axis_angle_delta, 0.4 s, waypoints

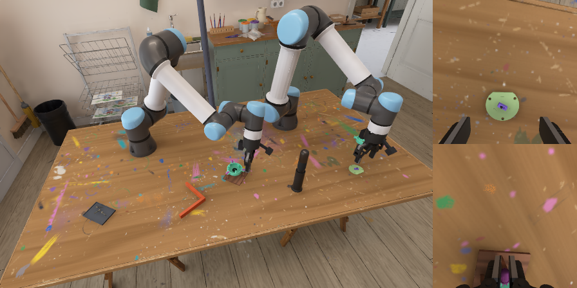R 418 72 69, 20 -17 -96, 83 -50 26, 8. L 533 567 102, 1 -1 -100, 18 -98 1, 76. Camera 1172 -193 853, -77 13 -63, 21 98 -6

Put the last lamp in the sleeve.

right position: 0.0 -0.1 -0.2; gripper: 2.3
